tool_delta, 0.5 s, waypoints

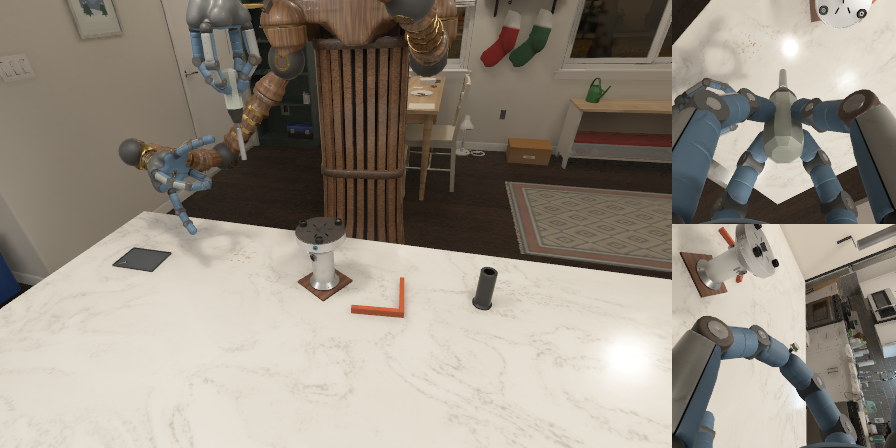R -377 408 862, 84 20 -51, -42 -34 -84, 0, tips 0 -8 162, 131 0 168, 0 8 162, -131 0 168. L -236 143 820, 0 100 -1, 98 0 -19, 27, tips 0 23 178, 24 0 177, 0 -24 178, -23 1 177. Base. Camera 1434, -2 53 85, 100 5 0

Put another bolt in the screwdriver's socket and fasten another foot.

R527476573491548538500t500501499i499500500m500498499r500500500 L500500499500500500485t500477487i469500481m501532480r531500480 B500500500
